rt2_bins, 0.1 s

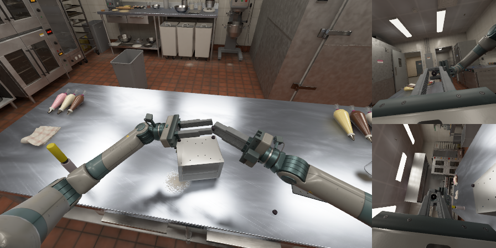R 546 -34 352, 43 90 13, 0 14 -99, 18. L 543 -5 359, 0 -96 29, -100 0 0, 34. Camera 137 12 752, 71 11 -69, 15 -99 0

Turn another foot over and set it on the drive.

0 128 128 128 128 128 128 236 128 128 128 128 128 128 187
